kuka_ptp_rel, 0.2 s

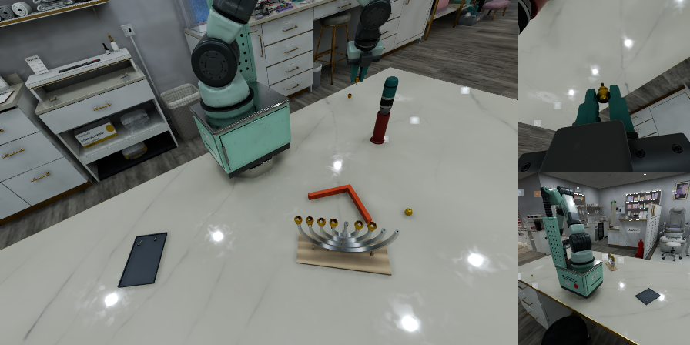R joints -58 32 13 116 26 30 83, 97 413 969, -28 20 -94, -59 -81 0, 17. Camera 637 -253 1330, -67 29 -68, 51 84 -15

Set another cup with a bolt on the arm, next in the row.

PTP_REL {A1 1.58, A2 -0.56, A3 -2.69, A4 0.29, A5 -6.38, A6 2.72, A7 -4.98}
GRIP(14.4)
